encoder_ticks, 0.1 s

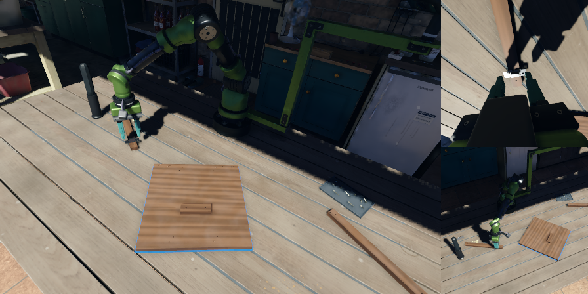R joints -4 40 -48 105 20 61 44, 357 -222 50, 0 0 -100, -86 51 0, 44. Camera 792 431 593, -67 -40 -62, -57 82 8
1998,2504,1506,3240,2278,2741,2547,44

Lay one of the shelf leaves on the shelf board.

2002,2517,1508,3242,2297,2731,2561,38
